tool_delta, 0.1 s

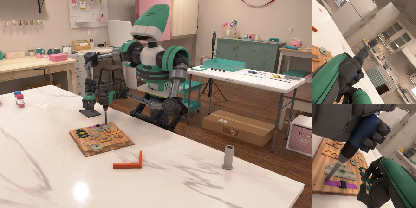R -374 621 1552, 6 94 -35, 14 -35 -93, 3, tips 17 34 107, 18 60 108, 6 43 74, -10 40 66, -22 39 59. L -357 500 1543, -97 -7 -23, -23 2 97, 0, tips 65 -95 80, 22 -37 73, 5 -37 73, -11 -30 66, -28 -39 71. Base. Camera 713, 1 34 94, 100 -2 0

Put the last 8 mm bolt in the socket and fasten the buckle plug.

R500500500500500500499t501501500i500500500m500499500r500500500l500500500 L496500500500501500500t500500500i500498495m500498495r500499495l500499498
